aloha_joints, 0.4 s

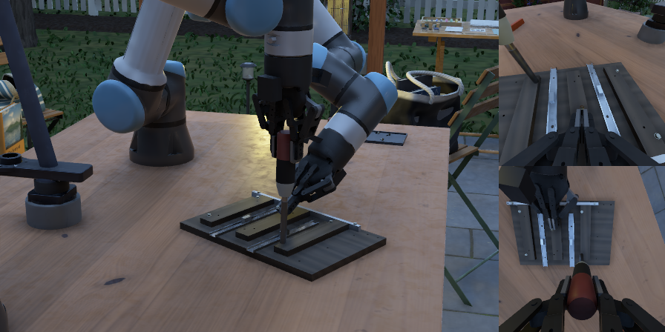R joints 29 8 105 113 90 -31, 448 -49 955, 0 0 -100, 87 -49 0, 31. L joints 8 24 115 107 49 45, 430 77 808, -49 -59 -64, -77 64 0, 2. Camera 687 -1263 1324, -23 92 -31, 97 24 0
[0.133, 0.413, 2.016, 1.860, 0.863, 0.793, 0.02, 0.509, 0.134, 1.828, 1.964, 1.569, -0.547, 0.37]

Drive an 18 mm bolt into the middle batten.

[0.134, 0.415, 2.016, 1.864, 0.863, 0.794, 0.00, 0.509, 0.136, 1.824, 1.955, 1.571, -0.543, 0.12]
